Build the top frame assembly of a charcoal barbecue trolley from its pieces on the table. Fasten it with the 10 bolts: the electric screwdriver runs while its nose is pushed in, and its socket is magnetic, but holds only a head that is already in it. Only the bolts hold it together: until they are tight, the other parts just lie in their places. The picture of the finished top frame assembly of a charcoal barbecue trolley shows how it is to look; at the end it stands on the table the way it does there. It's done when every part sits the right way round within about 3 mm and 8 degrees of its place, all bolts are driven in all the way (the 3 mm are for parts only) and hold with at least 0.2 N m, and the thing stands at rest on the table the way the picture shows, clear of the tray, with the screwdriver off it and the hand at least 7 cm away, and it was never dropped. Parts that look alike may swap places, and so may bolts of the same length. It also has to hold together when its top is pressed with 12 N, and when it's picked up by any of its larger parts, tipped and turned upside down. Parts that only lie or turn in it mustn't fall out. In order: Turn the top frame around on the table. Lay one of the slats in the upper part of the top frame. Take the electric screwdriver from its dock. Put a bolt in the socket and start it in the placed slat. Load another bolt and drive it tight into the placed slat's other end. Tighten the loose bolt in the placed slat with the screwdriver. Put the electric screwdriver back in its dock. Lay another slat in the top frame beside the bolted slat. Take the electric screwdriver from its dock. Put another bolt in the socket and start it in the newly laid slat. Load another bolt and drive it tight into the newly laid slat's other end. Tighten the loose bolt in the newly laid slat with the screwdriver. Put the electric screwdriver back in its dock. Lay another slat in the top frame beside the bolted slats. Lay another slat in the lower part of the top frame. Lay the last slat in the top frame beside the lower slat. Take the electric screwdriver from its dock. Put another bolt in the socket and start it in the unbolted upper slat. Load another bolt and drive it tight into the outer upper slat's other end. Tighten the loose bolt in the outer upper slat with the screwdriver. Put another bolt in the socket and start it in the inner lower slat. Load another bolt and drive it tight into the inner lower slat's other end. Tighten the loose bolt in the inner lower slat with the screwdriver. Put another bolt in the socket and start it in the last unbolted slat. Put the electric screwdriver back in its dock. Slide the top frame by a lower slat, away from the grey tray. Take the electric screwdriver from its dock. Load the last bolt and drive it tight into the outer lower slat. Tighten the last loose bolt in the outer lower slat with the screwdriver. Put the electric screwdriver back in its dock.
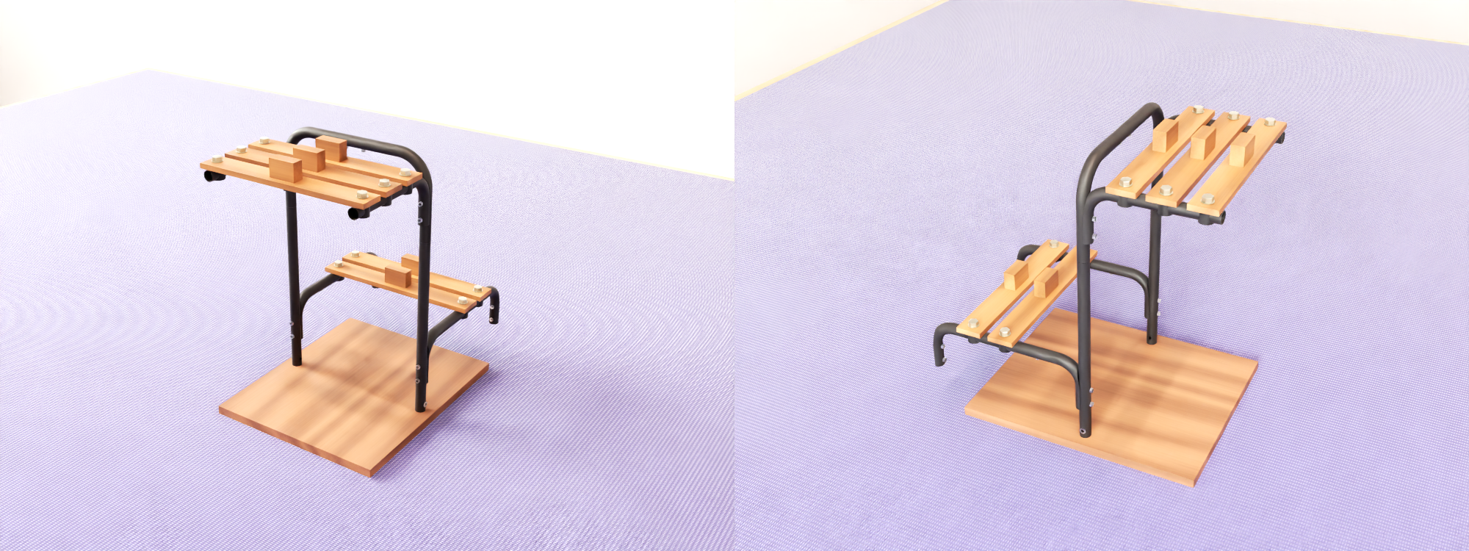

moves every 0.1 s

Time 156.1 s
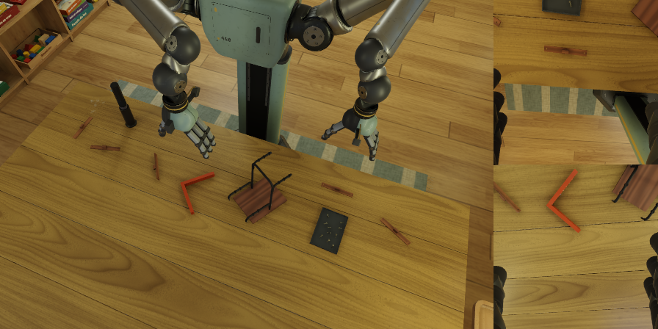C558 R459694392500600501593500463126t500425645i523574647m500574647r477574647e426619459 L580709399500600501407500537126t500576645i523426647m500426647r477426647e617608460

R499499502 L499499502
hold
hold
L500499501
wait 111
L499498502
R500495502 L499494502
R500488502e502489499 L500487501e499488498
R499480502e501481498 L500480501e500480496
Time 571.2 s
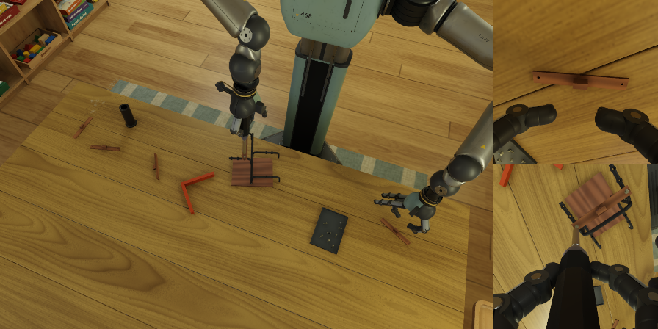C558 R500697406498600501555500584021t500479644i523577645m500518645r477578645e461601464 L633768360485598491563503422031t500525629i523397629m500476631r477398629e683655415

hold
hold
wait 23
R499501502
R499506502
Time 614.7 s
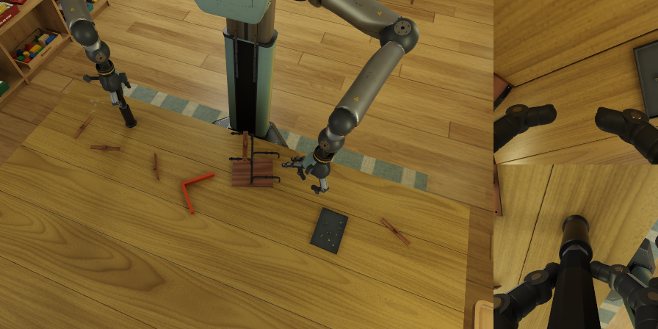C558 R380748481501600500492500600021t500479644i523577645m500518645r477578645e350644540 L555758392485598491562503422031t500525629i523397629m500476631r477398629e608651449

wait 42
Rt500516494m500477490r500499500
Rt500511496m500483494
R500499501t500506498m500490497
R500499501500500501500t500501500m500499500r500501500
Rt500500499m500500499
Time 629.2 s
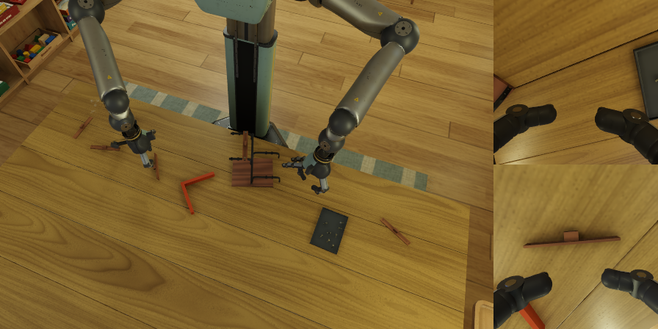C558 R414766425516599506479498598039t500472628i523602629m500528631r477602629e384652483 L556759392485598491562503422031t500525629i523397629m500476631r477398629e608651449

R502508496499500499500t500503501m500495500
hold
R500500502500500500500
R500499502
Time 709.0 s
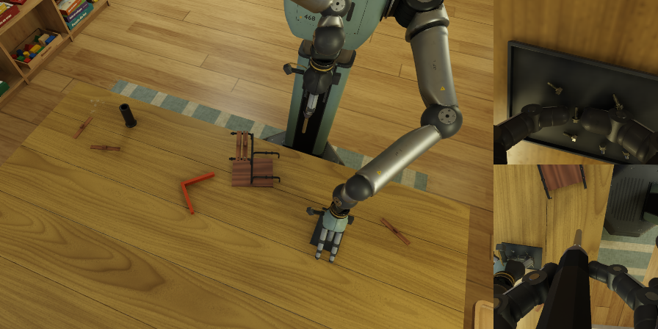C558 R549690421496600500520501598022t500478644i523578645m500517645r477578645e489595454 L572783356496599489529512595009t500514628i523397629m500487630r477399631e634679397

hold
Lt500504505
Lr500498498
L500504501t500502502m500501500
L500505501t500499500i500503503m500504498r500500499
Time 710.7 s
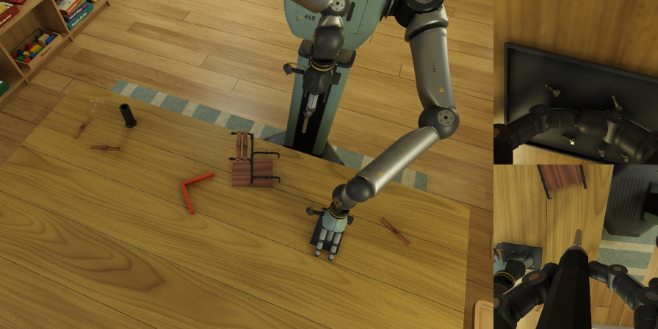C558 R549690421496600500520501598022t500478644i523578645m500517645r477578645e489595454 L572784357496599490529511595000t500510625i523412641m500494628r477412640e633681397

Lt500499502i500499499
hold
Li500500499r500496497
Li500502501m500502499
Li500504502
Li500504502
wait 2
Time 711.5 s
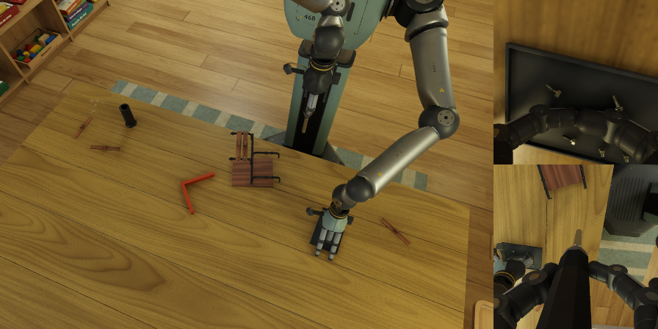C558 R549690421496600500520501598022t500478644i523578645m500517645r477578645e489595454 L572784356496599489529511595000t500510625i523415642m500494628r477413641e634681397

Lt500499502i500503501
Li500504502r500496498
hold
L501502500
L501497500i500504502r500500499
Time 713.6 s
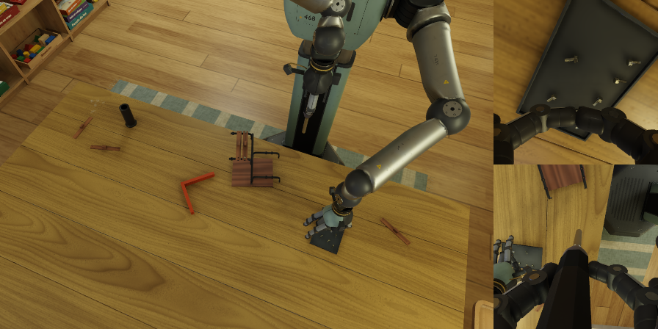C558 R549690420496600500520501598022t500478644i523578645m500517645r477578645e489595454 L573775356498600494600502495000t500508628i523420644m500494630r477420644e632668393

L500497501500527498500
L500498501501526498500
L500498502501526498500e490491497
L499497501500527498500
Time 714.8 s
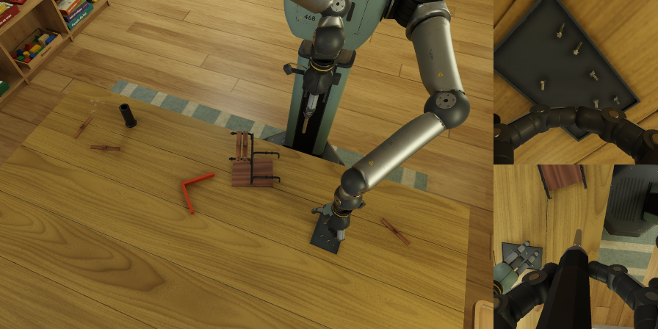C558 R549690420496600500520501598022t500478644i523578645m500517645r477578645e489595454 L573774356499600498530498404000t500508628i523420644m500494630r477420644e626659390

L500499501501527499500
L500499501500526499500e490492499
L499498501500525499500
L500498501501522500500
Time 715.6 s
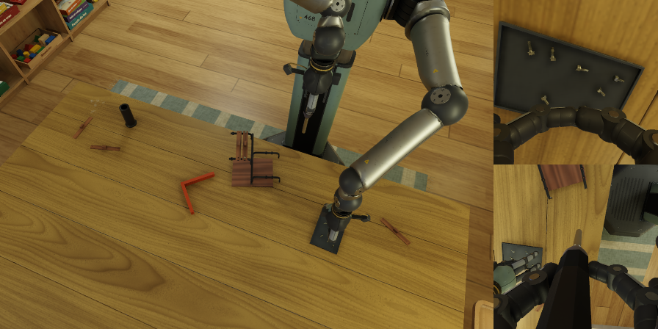C558 R549690420496600500520501598022t500478644i523578645m500517645r477578645e489595454 L573773356500600500480500402000t500508628i523420644m500494630r477420644e622655390

hold
hold
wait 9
L500498502
L499497503500500501500
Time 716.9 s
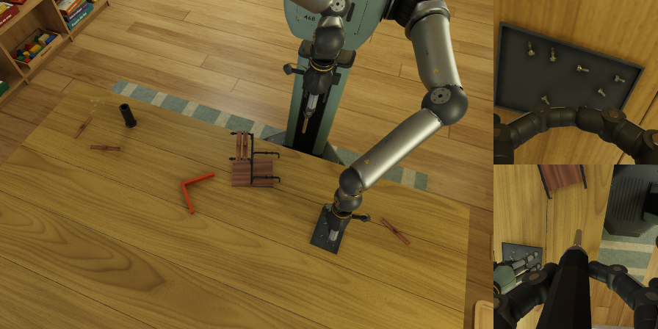C558 R549690420496600500520501598022t500478644i523578645m500517645r477578645e489595454 L573773356500600500480500402000t500508628i523420644m500494630r477420644e622655390

L499496504500500502500
L499495507501500503500
L498494509501500505500
L496493511501500507500
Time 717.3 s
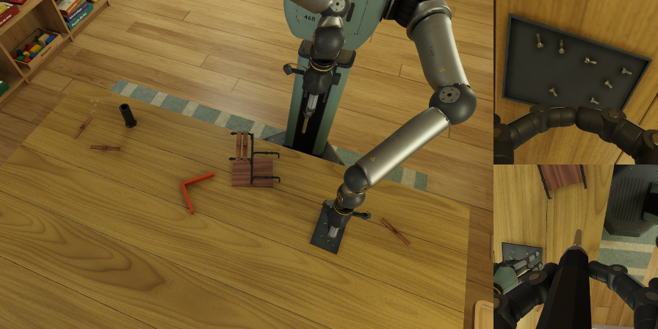C558 R549690420496600500520501598022t500478644i523578645m500517645r477578645e489595454 L572771359494600501480500402000t500508628i523420644m500494630r477420644e627654389

Rt500520493 L496492512502500508500
L496491512502500509500
L496492513502500509500
Rt500520492 L496492514502500509500
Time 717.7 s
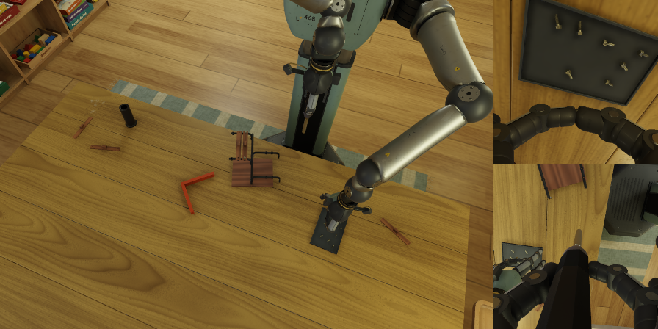C558 R549690420496600500520501598022t500478644i523578645m500517645r477578645e489595454 L570768364481598504480500402000t500508628i523420644m500494630r477420644e636653390

L495492514502500509500
L496492514502500509500
L496491514502500509500
L497491513502500509500
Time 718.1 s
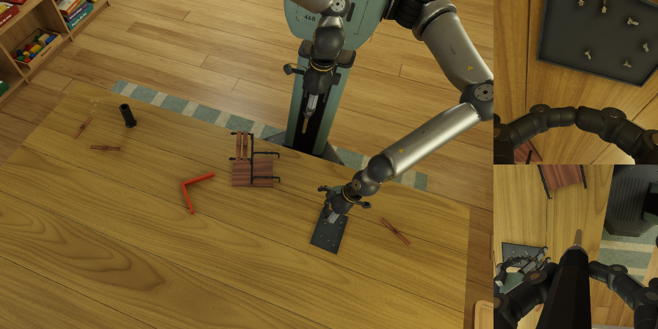C558 R549690420496600500520501598022t500478644i523578645m500517645r477578645e489595454 L568765369468594506480500402000t500508628i523420644m500494630r477420644e646653392

L496491512502500509500
L496491512502500509500t500497498
L496492513502500509500
L496492514502500509500
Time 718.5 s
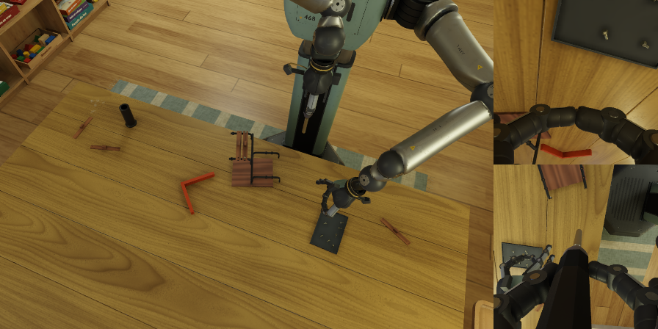C558 R549690420496600500520501598022t500478644i523578645m500517645r477578645e489595454 L566762374456589509480500402000t500508628i523420644m500494630r477420644e654654394

L496491514502500509500
L496491513502500509500
L496493513502501508500
L495492514502501509500
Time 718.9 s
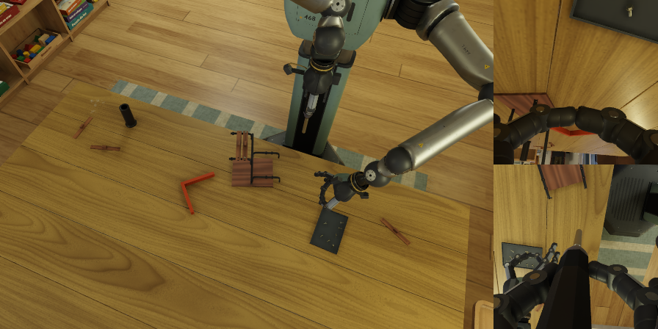C558 R549690420496600500520501598022t500478644i523578645m500517645r477578645e489595454 L565759379446583512480500402000t500508628i523420644m500494630r477420644e661656397

L495491513502500509500
L496491514502500509500
L496492513501500509500e510502505
L496492514502500509500
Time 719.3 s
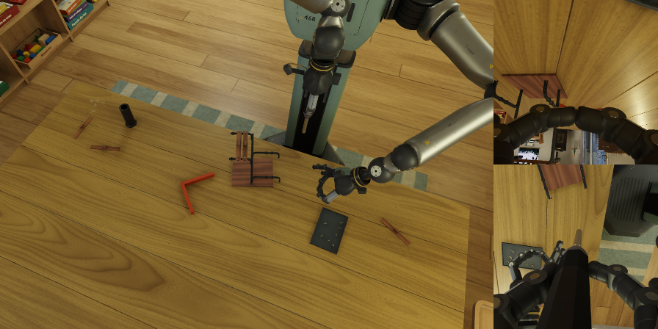C558 R549690420496600500520501598022t500478644i523578645m500517645r477578645e489595454 L562755385434574514480500402000t500508628i523420644m500494630r477420644e667657400

L495491514502500509500
L495491513502500509500
L495493513502500509500
L495493513502500509500
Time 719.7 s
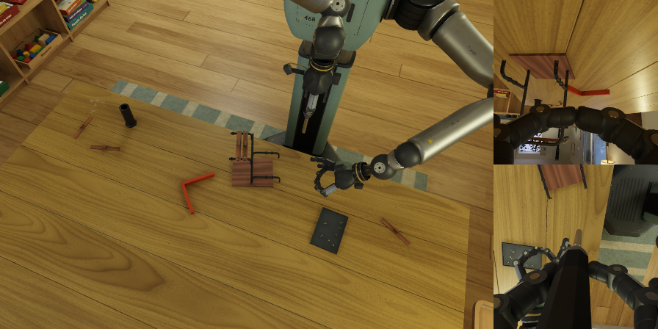C558 R549690420496600500520501598022t500478644i523578645m500517645r477578645e489595454 L560751390425564516480500402000t500508628i523420644m500494630r477420644e671660403

L495493514502500509500
L496492514502500509500
L496492514502500509500
L495491513501500509500
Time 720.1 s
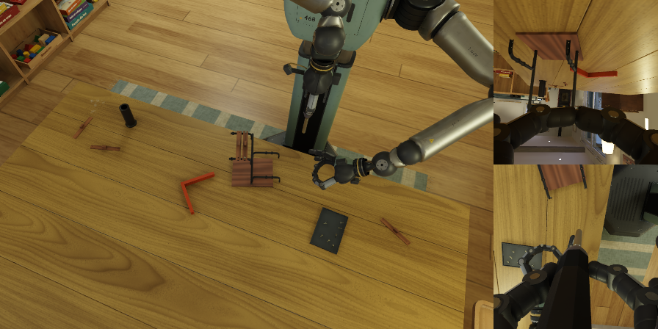C558 R549690420496600500520501598022t500478644i523578645m500517645r477578645e489595454 L558748396417553518480501402000t500508628i523420644m500494630r477420644e675662406

L495491512501500509500
L495492513502500509500
L495492513502500509500
L495492513502500509500
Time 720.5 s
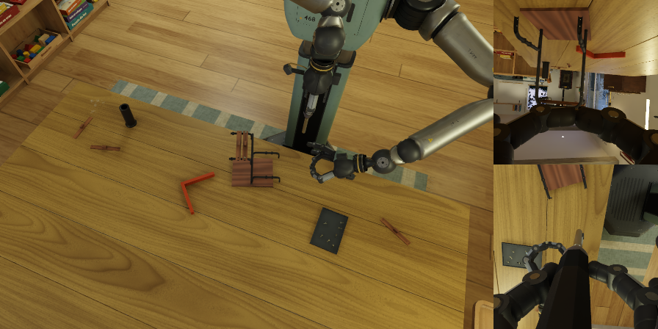C558 R549690420496600500520501598022t500478644i523578645m500517645r477578645e489595454 L556744401411541519480500402000t500508628i523420644m500494630r477420644e677665409

L496492514502500509500
L496492513502500509500
L495492513502500509500
L495492513502500509500
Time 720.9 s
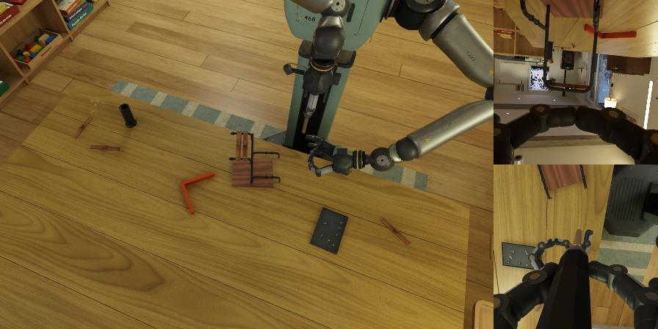C558 R549690420496600500520501598022t500478644i523578645m500517645r477578645e489595454 L554741406406529520479501402000t500508628i523420644m500494630r477420644e678669411

L495492513502500509500
L495492514502500509500
L495492514501500509500
L495492513501500509500
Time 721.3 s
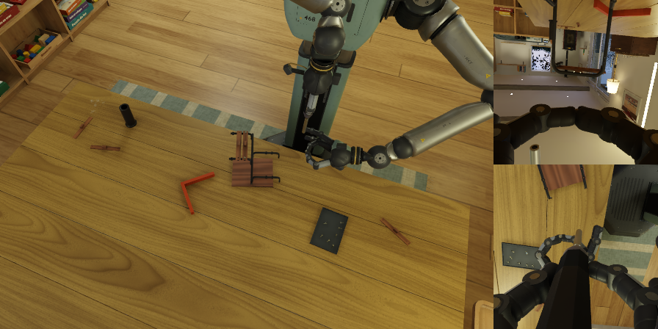C558 R549690420496600500520501598022t500478644i523578645m500517645r477578645e489595454 L552737411403516521479500402000t500508628i523420644m500494630r477420644e678673412

L495492513502500509500
L495493513502500508500
L495494511501499507500
L495495510501500506500
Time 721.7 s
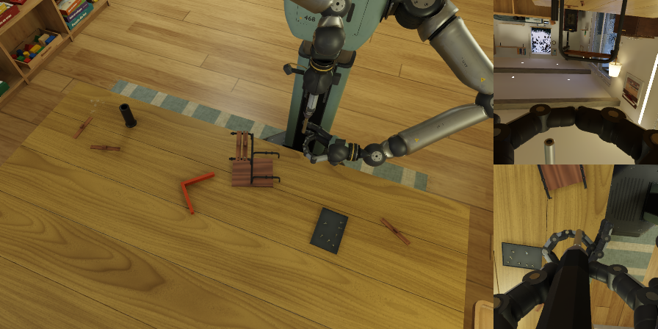C558 R549690420496600500520501598022t500478644i523578645m500517645r477578645e489595454 L549735416402504520480501402000t500508628i523420644m500494630r477420644e677677413

L496496508501500505500
L496498505
L497499503500500501500
L498499502
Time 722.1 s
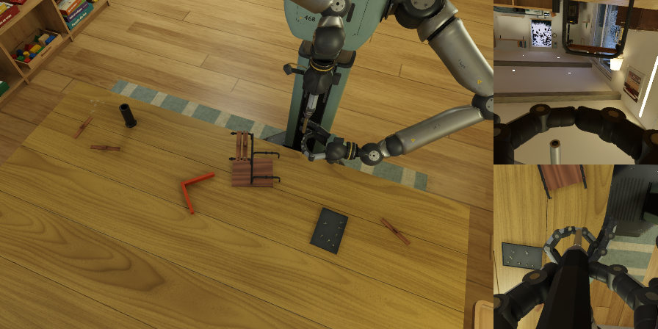C558 R549690420496600500520501598022t500478644i523578645m500517645r477578645e489595454 L548734417402500521479500402000t500508628i523420644m500494630r477420644e676679414

L499499502
L499499502
Le497499497
hold
hold
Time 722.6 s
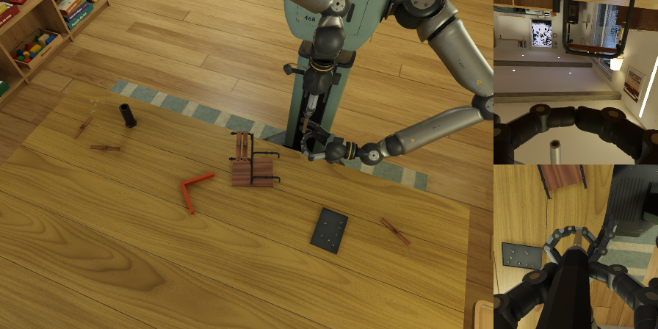C558 R549690420496600500520501598022t500478644i523578645m500517645r477578645e489595454 L548734417402500521479501402000t500508628i523420644m500494630r477420644e676679413

hold
Lm500503499
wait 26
Rm500471486
hold
hold
R499499502499502500500
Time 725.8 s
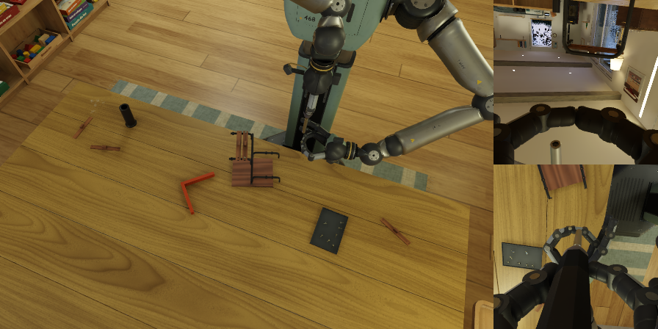C558 R549690420496600500520501598022t500478644i523578645m500517645r477578645e489595454 L548734417402500521479501402000t500508628i523420644m500494630r477420644e676679413

R499499503499504500500
R500500504498506500500
R500500505498509500500
R500500505498509500500
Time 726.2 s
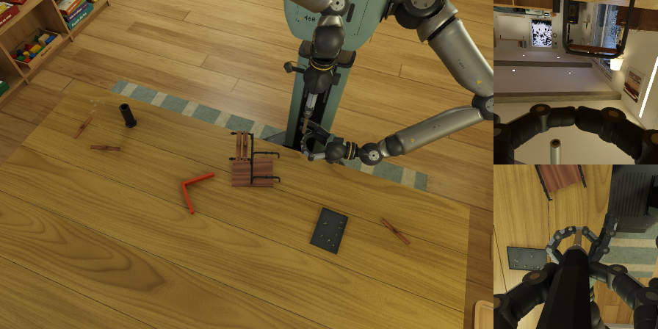C558 R549690421496600498529503596022t500478644i523578645m500517645r477578645e488596454 L548734417402500521479501402000t500508628i523420644m500494630r477420644e676679413

R499500504498507500500
R499500503499504500500
hold
hold
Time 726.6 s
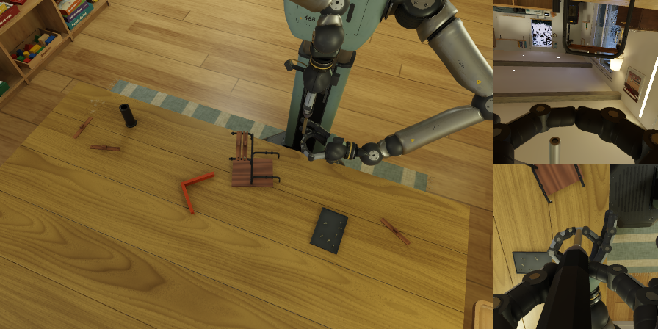C558 R549691422496600497536505593022t500478644i523578645m500517645r477578645e488596454 L548734417402500521479501402000t500508628i523420644m500494630r477420644e676679413

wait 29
R499499501
R499503498
R498506495
R497509492
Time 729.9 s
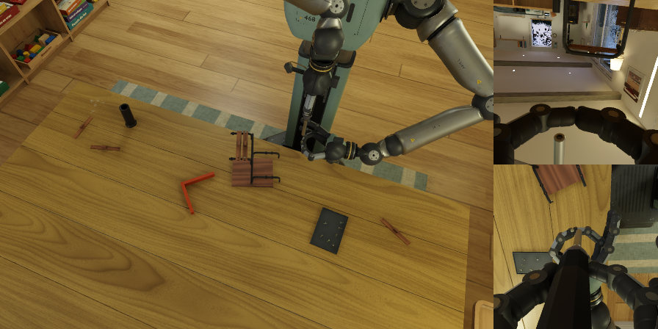C558 R549693420496600497536505593022t500478644i523578645m500517645r477578645e488597453 L548734417402500521479501402000t500508628i523420644m500494630r477420644e676679413

R497509492
R498506496
R499503499
R500501501499500500500
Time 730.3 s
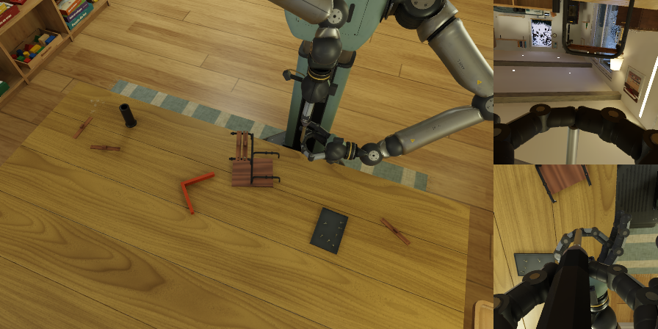C558 R548696417496600497536504593022t500478644i523578645m500517645r477578645e488599451 L548734417402500521479501402000t500508628i523420644m500494630r477420644e676679413

R500501502
R499501502
R499501502
R500501502
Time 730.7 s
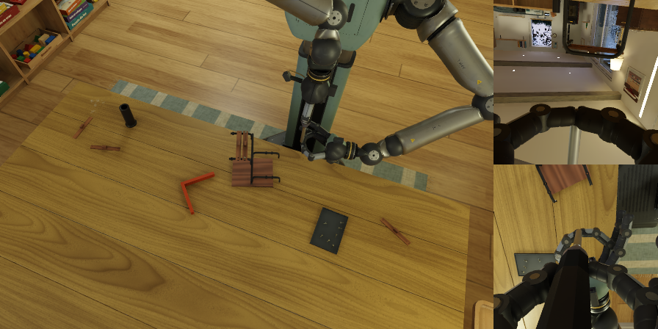C558 R548697417496600496536505593022t500478644i523578645m500517645r477578645e488600451 L548734417402500521479501402000t500508628i523420644m500494630r477420644e676679413

R500501502
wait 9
Lt500497497
hold
hold
hold
hold
hold
hold
hold
hold
R500499501m500472486
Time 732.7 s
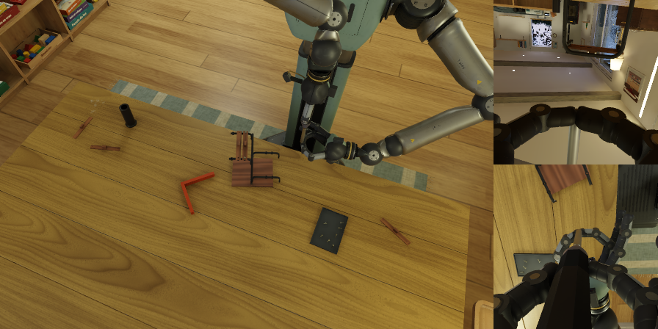C558 R548698418496600496536505593022t500478644i523578645m500517645r477578645e488600451 L548734417402500521479501402000t500508628i523420644m500494630r477420644e676679413

R500499501500499500500
R500499502500494500500
R499498502500490500500
R499498502500492500500
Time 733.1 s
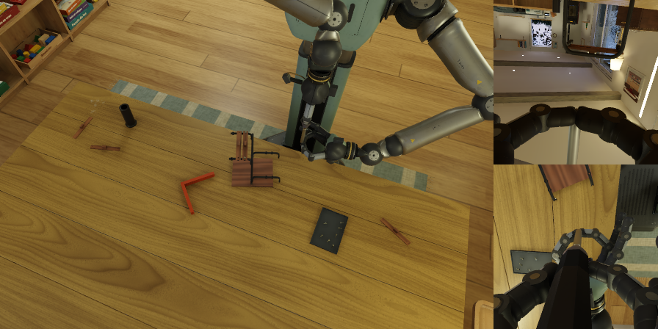C558 R548698417496600496528505596022t500478644i523578645m500517645r477578645e489600451 L548734417402500521479501402000t500508628i523420644m500494630r477420644e676679413

R499499501
R499499501499505500500e501499499
R500499501499511500500
R500499501500514500500
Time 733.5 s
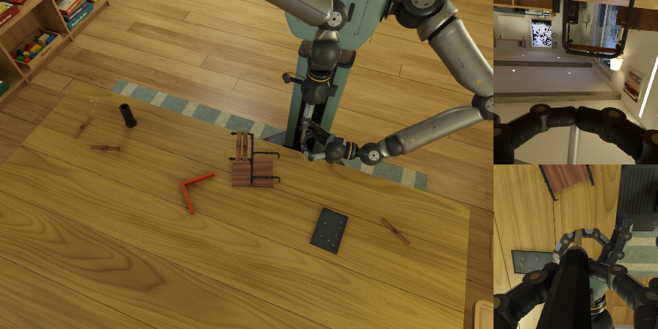C558 R548698417496600496533505594022t500478644i523578645m500517645r477578645e489600451 L548734417402500521479501402000t500508628i523420644m500494630r477420644e675679413

R500499501500513500500
R500498502499509500500
R500498502499503500500
R499499502500495500500
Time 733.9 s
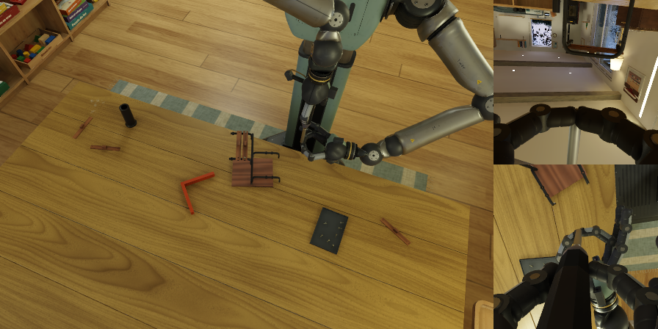C558 R549698417495600497545505589022t500478644i523578645m500517645r477578645e489601450 L548734417402500521479501402000t500508628i523420644m500494630r477420644e675679413

R499499501500490500500
R499498501500492500500
hold
hold
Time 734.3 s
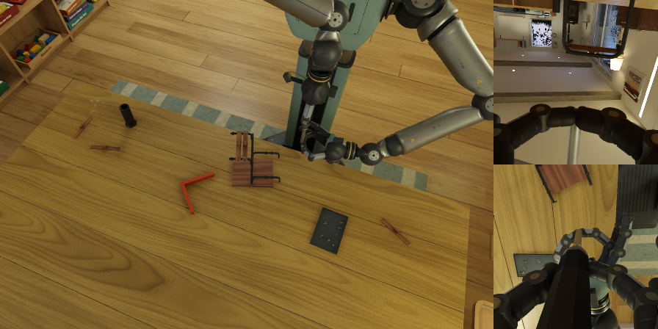C558 R549698417495600497535505593022t500478644i523578645m500517645r477578645e489600450 L548734417402500521479501402000t500508628i523420644m500494630r477420644e675679413

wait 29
R499497502
R499495501 Lt500497498
R499492501
R500489503
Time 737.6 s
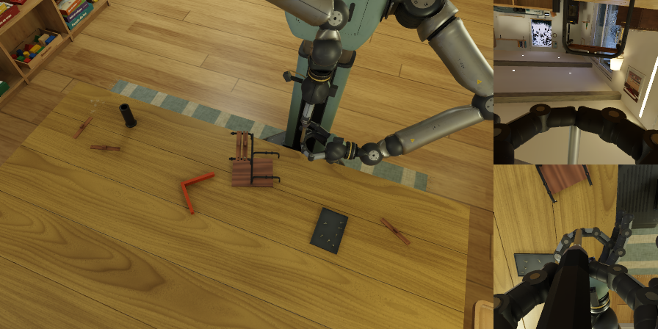C558 R548696417495600497536505593022t500478644i523578645m500517645r477578645e489600451 L548734417402500521479501402000t500508628i523420644m500494630r477420644e675679413

R500487505
R500486508t500521491e499491507 Lt500498499m500504498
R501486510
R499500501
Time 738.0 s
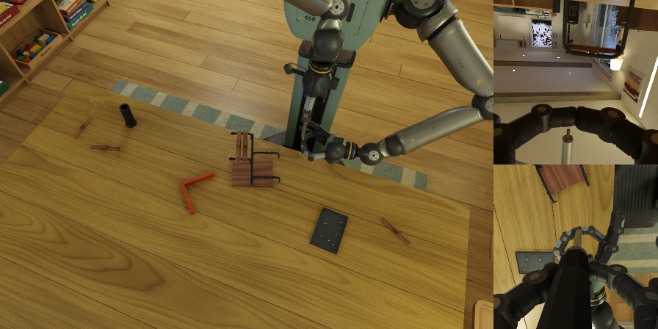C558 R549691420495600497536505593022t500478644i523578645m500517645r477578645e488596453 L548734417402500521479501402000t500508628i523420644m500495630r477420644e675679413

hold
hold
hold
hold
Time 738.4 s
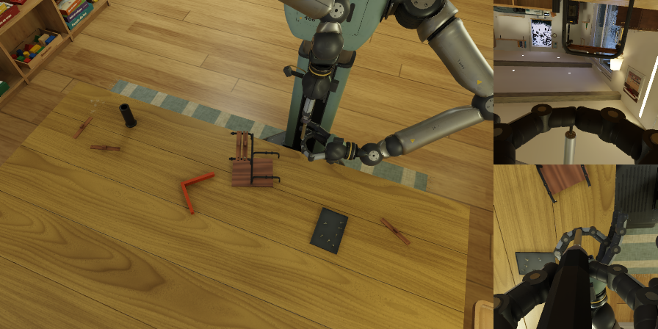C558 R548693418495600497536505593022t500478644i523578645m500517645r477578645e489597453 L548734417402500521479501402000t500508628i523420644m500495630r477420644e675679413

hold
hold
hold
hold
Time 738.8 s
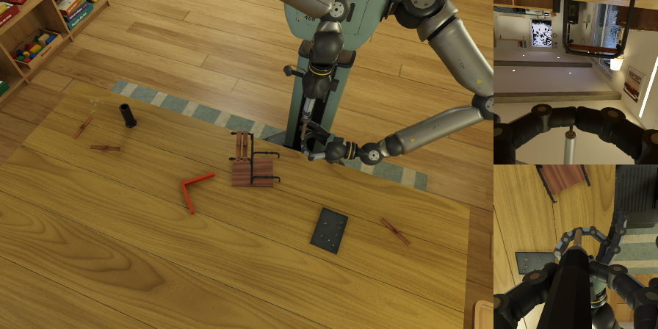C558 R548693418495600497536505593022t500478644i523578645m500517645r477578645e489597453 L548734417402500521479501402000t500508628i523420644m500495630r477420644e675679413

hold
R500497503
R501494506e501495503
R501491508e502490506
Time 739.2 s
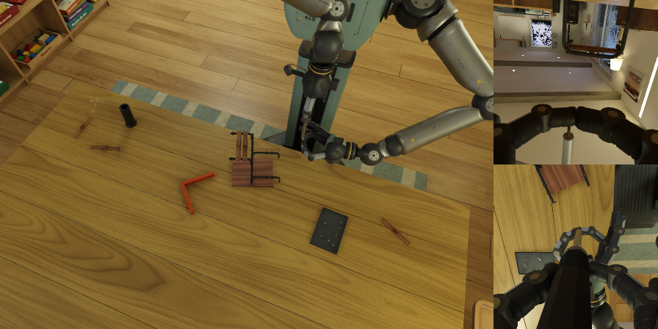C558 R549692419495600497536505593022t500478644i523578645m500517645r477578645e489596453 L548734417402500521479501402000t500508628i523420644m500495630r477420644e675679413

R502490508e503488508
R501492507
hold
hold
